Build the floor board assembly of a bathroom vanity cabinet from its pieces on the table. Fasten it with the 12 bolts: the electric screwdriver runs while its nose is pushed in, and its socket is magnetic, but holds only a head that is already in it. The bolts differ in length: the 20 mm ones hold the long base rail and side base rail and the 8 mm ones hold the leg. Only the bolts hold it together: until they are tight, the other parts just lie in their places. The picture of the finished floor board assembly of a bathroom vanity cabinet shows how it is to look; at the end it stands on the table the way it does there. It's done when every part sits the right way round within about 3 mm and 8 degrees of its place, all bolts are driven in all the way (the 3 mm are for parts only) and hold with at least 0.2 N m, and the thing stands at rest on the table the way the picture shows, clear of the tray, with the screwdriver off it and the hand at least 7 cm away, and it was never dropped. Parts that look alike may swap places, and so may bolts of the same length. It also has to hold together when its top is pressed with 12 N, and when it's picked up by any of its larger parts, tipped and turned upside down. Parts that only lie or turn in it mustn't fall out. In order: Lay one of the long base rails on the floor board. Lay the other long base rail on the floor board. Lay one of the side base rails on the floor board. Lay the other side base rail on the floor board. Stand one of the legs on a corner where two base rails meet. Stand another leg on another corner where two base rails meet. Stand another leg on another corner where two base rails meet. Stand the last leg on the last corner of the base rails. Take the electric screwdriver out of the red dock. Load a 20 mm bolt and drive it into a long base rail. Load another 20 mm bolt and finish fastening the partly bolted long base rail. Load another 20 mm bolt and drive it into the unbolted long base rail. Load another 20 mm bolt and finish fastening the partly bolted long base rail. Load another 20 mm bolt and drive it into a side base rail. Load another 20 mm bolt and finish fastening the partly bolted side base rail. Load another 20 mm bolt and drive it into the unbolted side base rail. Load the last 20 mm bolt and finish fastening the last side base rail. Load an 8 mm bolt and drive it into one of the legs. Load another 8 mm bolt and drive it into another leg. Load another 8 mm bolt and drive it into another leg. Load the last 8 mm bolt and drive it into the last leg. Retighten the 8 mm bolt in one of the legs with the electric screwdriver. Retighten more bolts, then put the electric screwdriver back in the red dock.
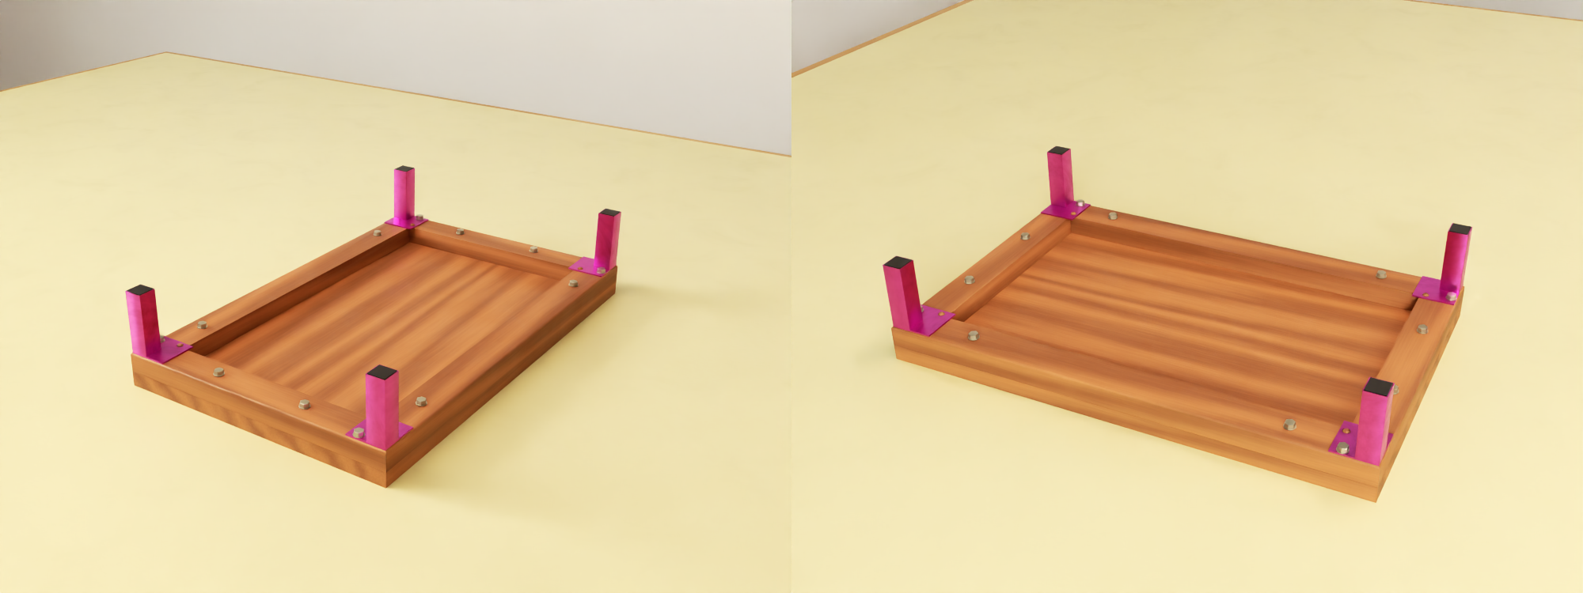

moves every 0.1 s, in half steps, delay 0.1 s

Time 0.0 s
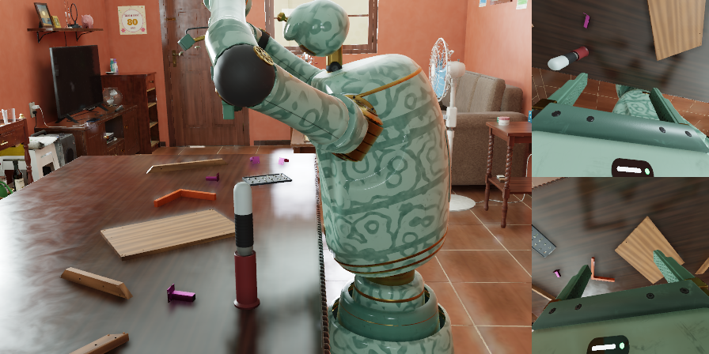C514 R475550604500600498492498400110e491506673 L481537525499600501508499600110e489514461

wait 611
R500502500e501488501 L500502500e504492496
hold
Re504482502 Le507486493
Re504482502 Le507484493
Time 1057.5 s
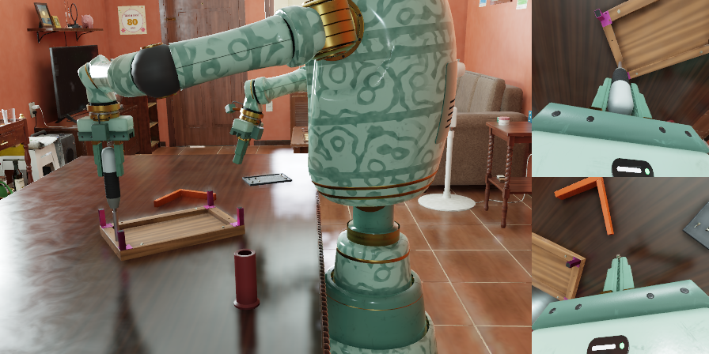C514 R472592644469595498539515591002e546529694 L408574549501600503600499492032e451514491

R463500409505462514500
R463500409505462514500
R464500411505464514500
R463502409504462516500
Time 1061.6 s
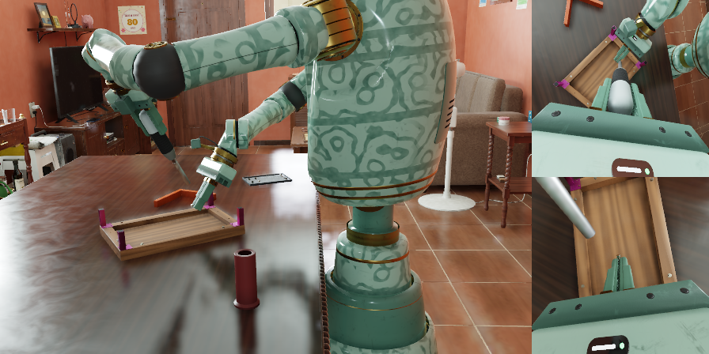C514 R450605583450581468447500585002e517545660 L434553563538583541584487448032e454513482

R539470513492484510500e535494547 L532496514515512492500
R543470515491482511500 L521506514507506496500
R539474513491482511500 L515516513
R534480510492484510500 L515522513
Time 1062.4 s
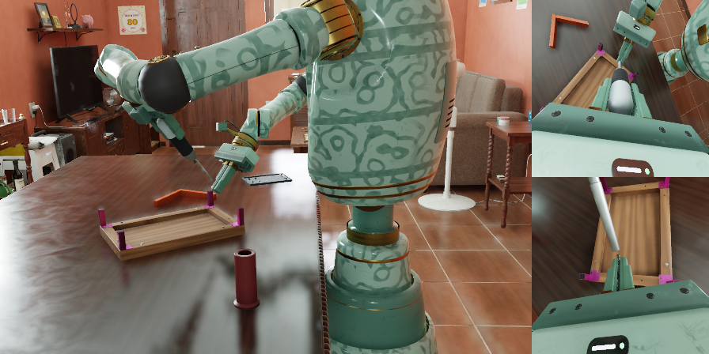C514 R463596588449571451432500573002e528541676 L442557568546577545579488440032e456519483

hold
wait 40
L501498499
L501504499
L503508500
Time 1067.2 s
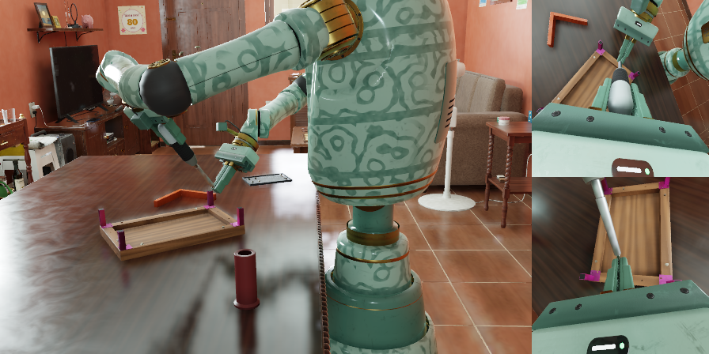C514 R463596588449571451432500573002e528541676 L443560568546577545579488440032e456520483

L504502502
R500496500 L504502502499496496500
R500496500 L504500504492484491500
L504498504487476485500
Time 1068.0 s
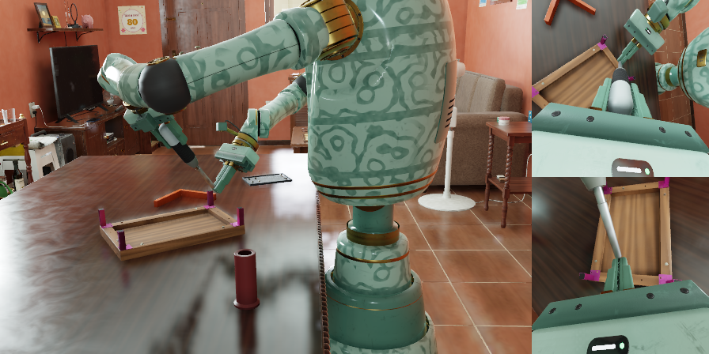C514 R463596588449571452432500573001e528541676 L443561569545577545588469464032e456519483

L506498497484470485500
L507496499484470485500
L506496503482472484500
L503496506484472482500
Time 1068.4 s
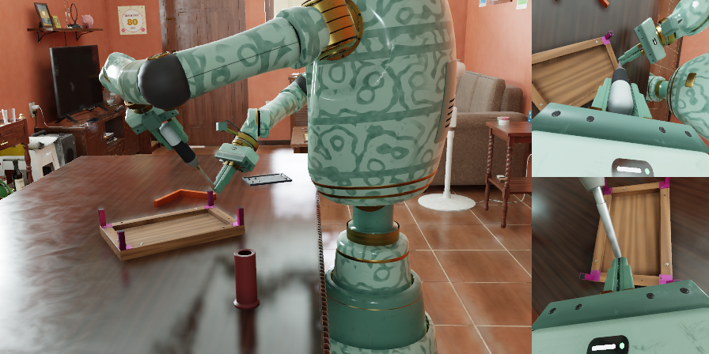C514 R463596588449571451431501573002e528541676 L444561568543577547589456489032e456517481

L498498504484472482500
L499500501485470484500
L501502499485470484500
L502500496485470484500
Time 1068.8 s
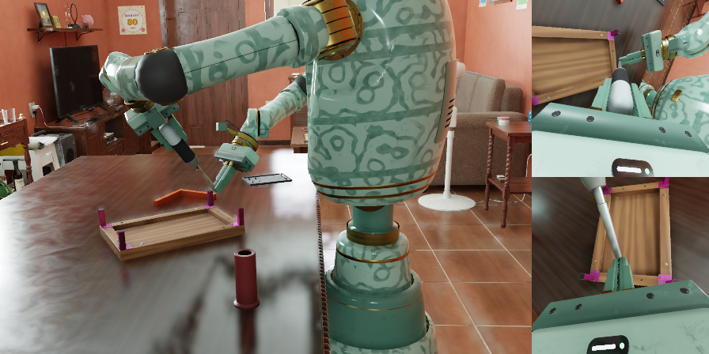C514 R463596588449571452432500573001e528541676 L444561569543578546583446515032e455515482

L501498499484470485500
L503498500484470485500
L503498500484472485500
L503498500484472485500
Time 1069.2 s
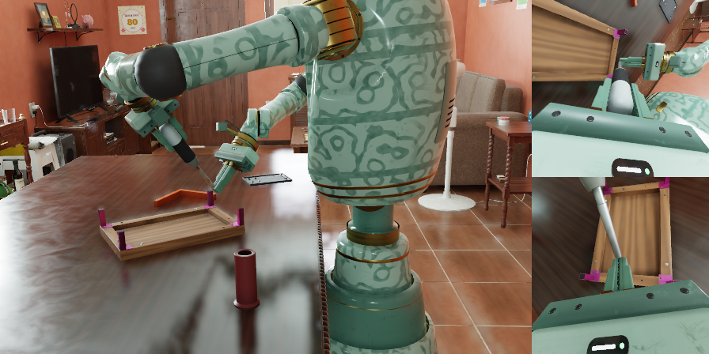C514 R463596588449571451432501573001e528541676 L445561569542578546569440539032e455513481

L501498501482470484500
L500498500484470482500
L500498500485472484500
L501498499486476488500
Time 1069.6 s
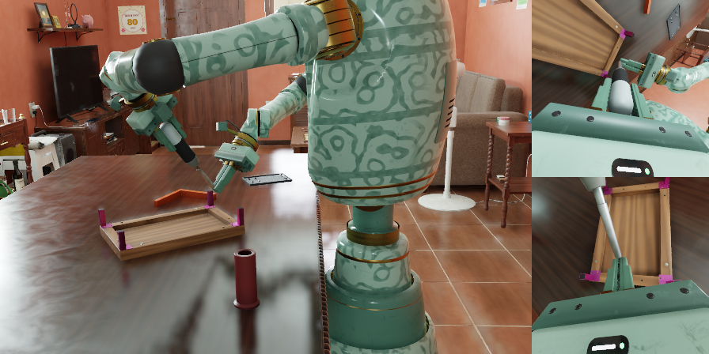C514 R463596588449571451432501573001e528541676 L445560569541579546550438561032e454511481

L501498499492486494500
hold
hold
hold
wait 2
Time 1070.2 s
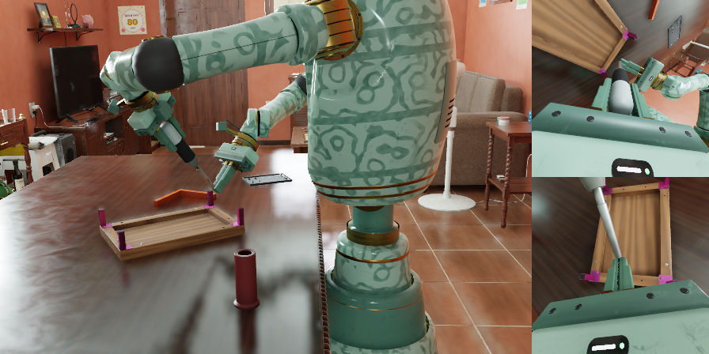C514 R463596588449571451432500573001e528541676 L445560569541579546542439568032e454510481

hold
hold
hold
hold
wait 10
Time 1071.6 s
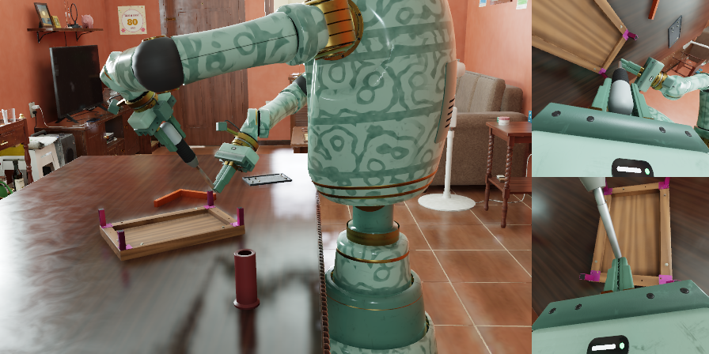C514 R463596588449571451432500573001e528541676 L445560569541579546542439568032e454510481

hold
hold
hold
hold
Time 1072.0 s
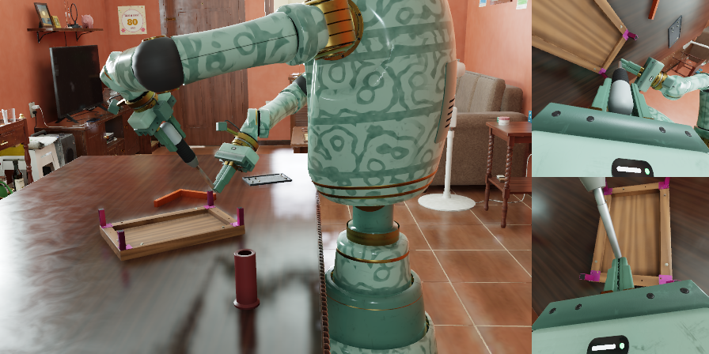C514 R463596588449571451432500573001e528541676 L445560569541579546542439568032e454510481

hold
hold
hold
hold
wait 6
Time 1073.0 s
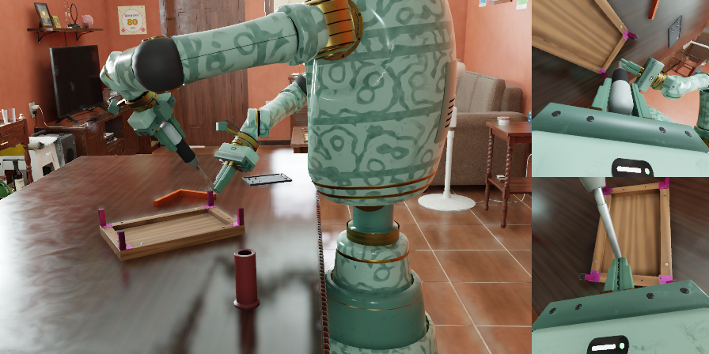C514 R463596588449571451432500573001e528541676 L445560569541579546542439568032e454510481

hold
hold
hold
hold
R501500499500498500515
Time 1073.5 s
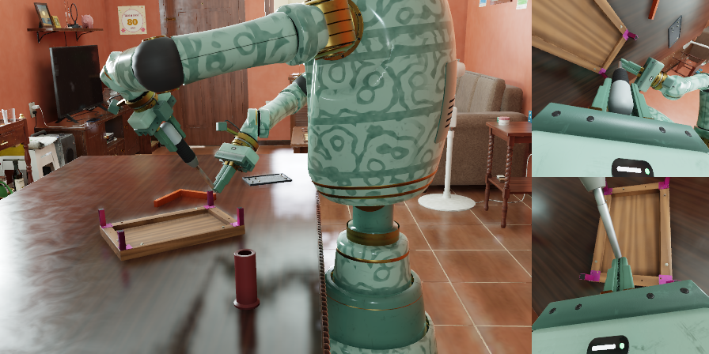C514 R463596588449571451432500573002e528541676 L445560569541579546542439568032e454510481

R501500499500498500512
R500498500500500500500
hold
R503498500
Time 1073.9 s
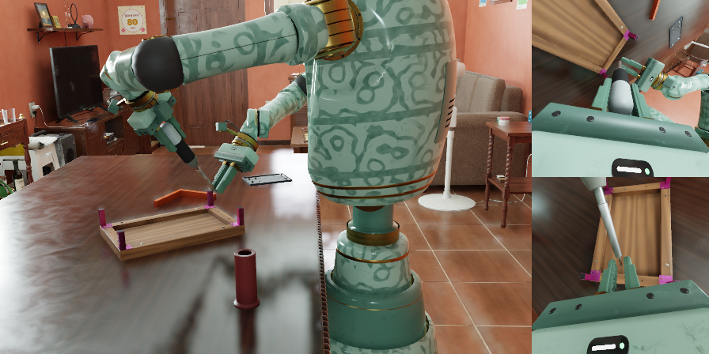C514 R463596588449571451431501573014e528541676 L445560569540580545542440568032e454510481

R504496502
R507492505
R512488513500502500500
R516484523500506497500
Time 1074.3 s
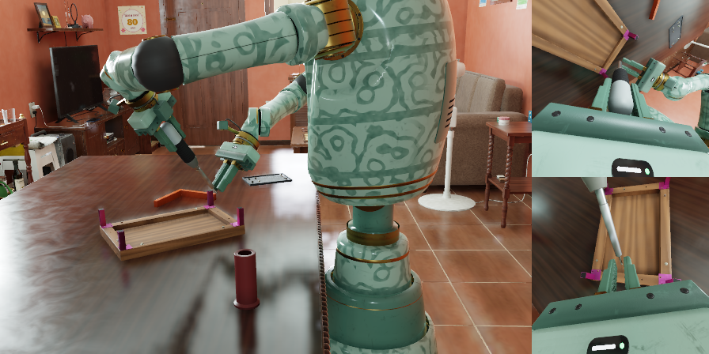C514 R464595588449571451431501573014e528541677 L445560569540579545542440568032e454510481

R521486541499514493500 L497498500500502500500
R524494559498522489500 L493498498500506503500
R531502578496532484500 L485496498498512507500
R533508592495540480500 L478494496497516511500
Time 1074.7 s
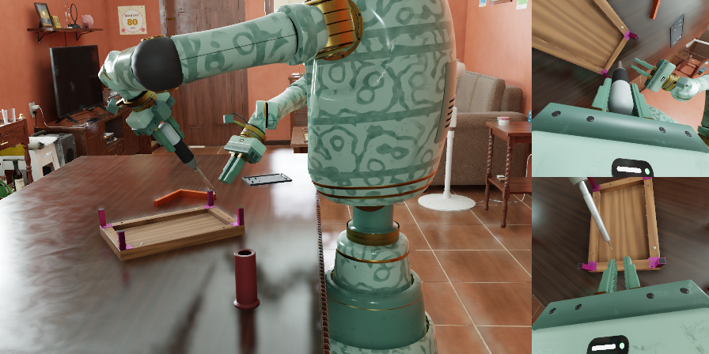C514 R469593599448574457442506581014e535539683 L443561568541580544545441567032e454510482

R534512596494544478500 L470494497497520514500
R533512595494546478503 L463496498496524517500
R533512595497544479500 L459498497496528517500
R534510596495546477495 L458498495496530520500
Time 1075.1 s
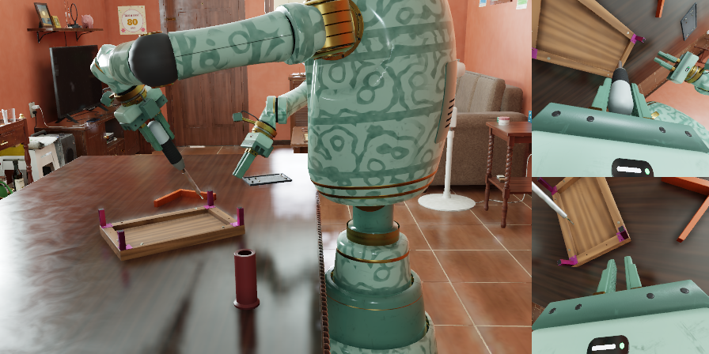C514 R476595620448580471473516595017e548535691 L436560568538586534562449560032e451509488

R532512598495546477500 L456496497496530520500
R531514596495544477500 L456494497496528520500
R532514598495544477500 L456494497495528521500
R534512599495546477500 L456494494495530521500
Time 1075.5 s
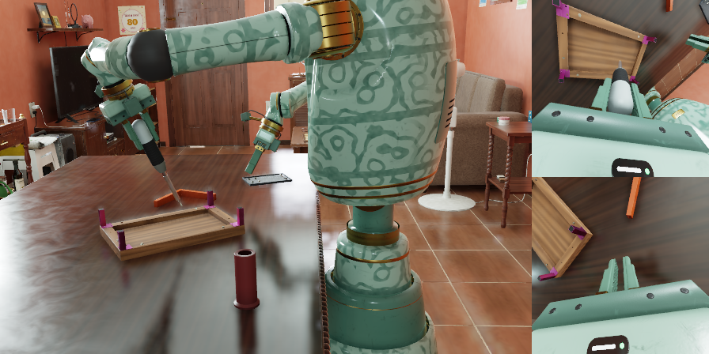C514 R483598641455588485509522597011e559529696 L426560567531592524580461545032e449507495

R535512598495546477500 L456494494496530520500
R535512595497546479503 L456494497496530520500
R535512595497546479500 L456494497495528521500
R535510595495544477496 L456492497495528521500
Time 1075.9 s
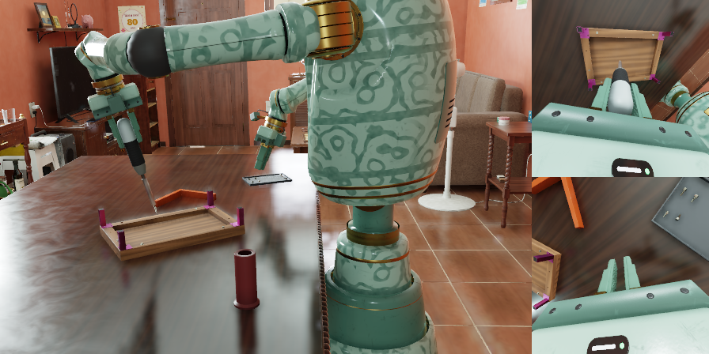C514 R490601662467594495546520587014e567523700 L416559566521597514594476526032e448506501

R535510595495544477500 L455492498496530520500
R537510594495546477500 L456494497495530518500
R537512594495546477500 L460500498496526517500
R534512591495544477500 L466506498498522515500
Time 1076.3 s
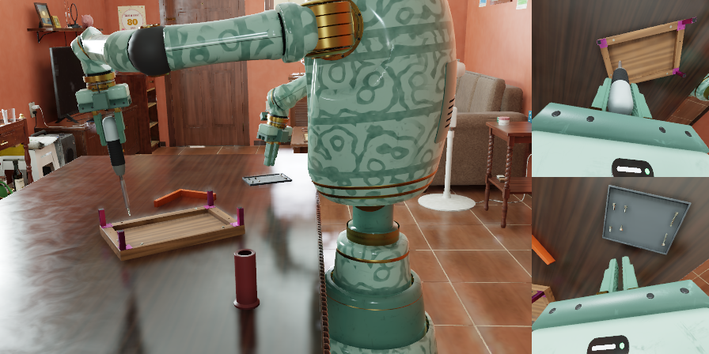C514 R498603683483598500575513564009e572518701 L406559565510599507599490505032e447505507

R537514588495542477500 L475514499498516513500
R535514579497538481500 L482518498497512508500
R528518564498532486500 L490520498498508504500
R519522545498522489500 L496518498500504503500
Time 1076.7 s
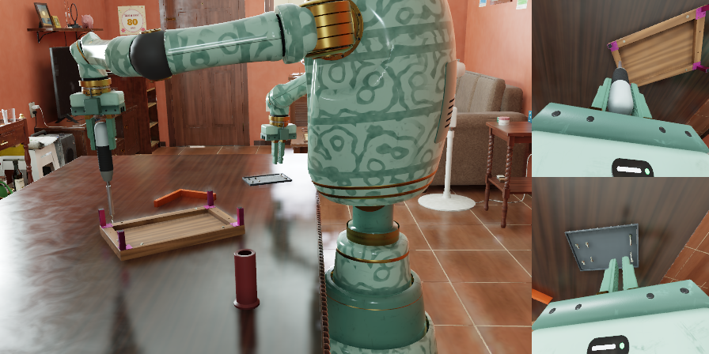C514 R505606702497600499592503538009e572516701 L400562565502600504600498493032e447507509

R512522525499512493500 L499512499
R505516509 L499506499
R503508500 L501502499
R503502500
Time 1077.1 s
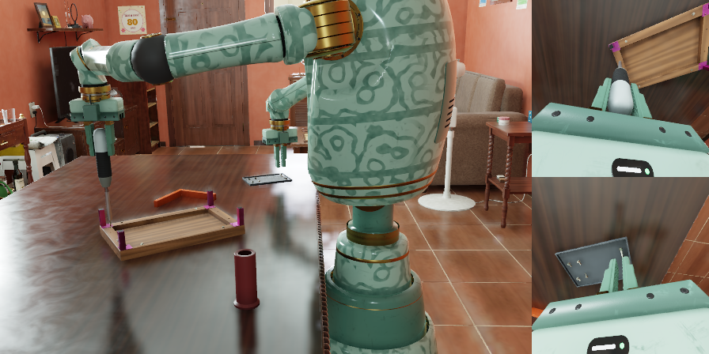C514 R507611706502600498595499531009e570518701 L400565565502600504600499492032e447509510

hold
hold
hold
hold
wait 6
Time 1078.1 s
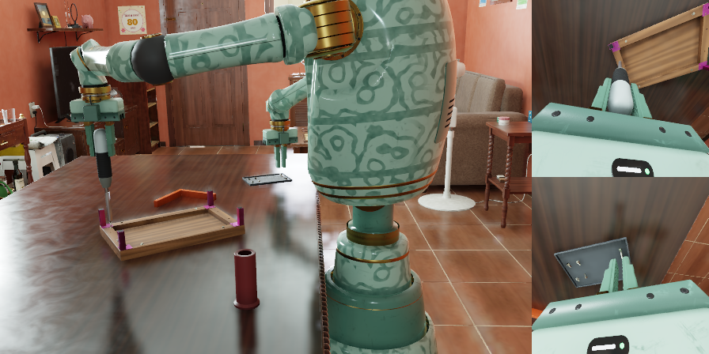C514 R507611706502600498595499531009e570519701 L400565565502600504600499492032e447509510

hold
hold
hold
hold
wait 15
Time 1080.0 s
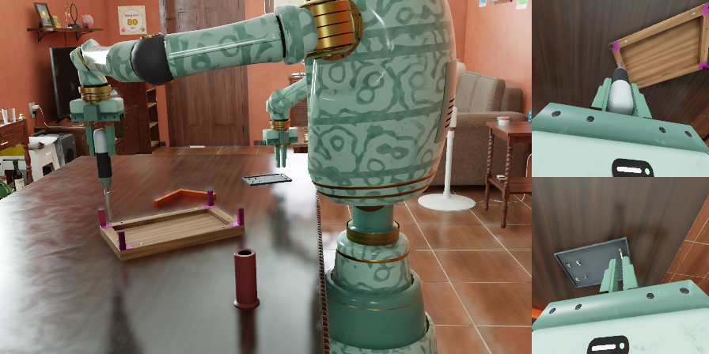C514 R507611706502600498595499531009e570519701 L400565565502600504600499492032e447509510

hold
hold
hold
hold
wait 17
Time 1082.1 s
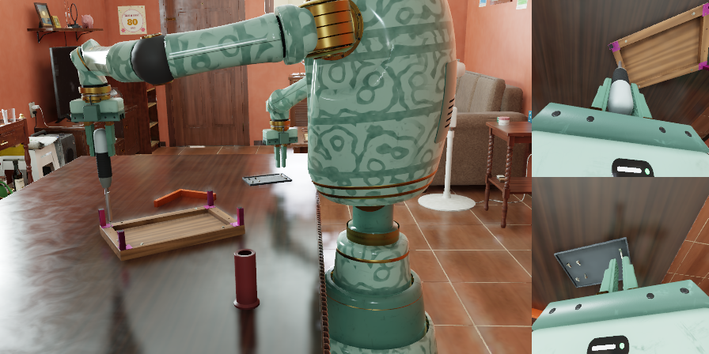C514 R507611706502600498595499531009e570519701 L400565565502600504600499492032e447509510

hold
hold
hold
hold
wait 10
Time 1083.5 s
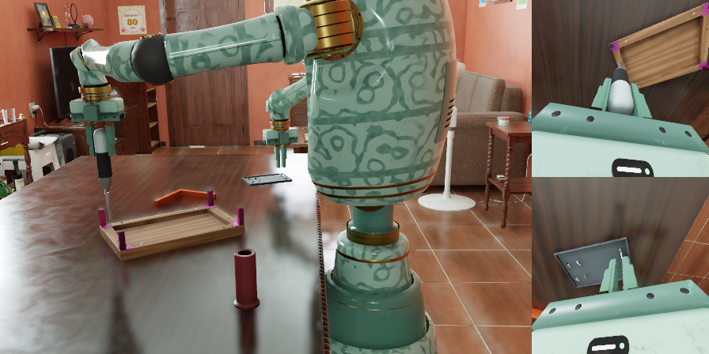C514 R507611706502600498595499531009e570519701 L400565565502600504600499492032e447509510

hold
hold
hold
hold
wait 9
